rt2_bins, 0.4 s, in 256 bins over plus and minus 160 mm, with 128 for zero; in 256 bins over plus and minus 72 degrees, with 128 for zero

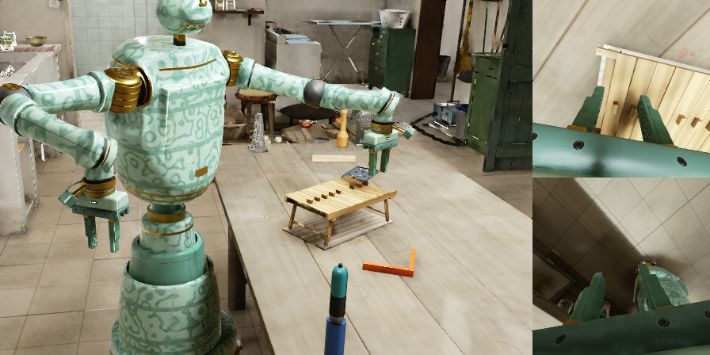R 337 -562 938, 0 0 -100, -96 -26 0, 44. L 623 275 937, 0 0 -100, -27 -96 0, 44. Base. Camera 1242 -1329 1507, -51 79 -34, 84 55 2

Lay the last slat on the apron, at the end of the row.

0 128 128 128 128 128 128 154 125 132 128 128 128 128 153 128 128 128
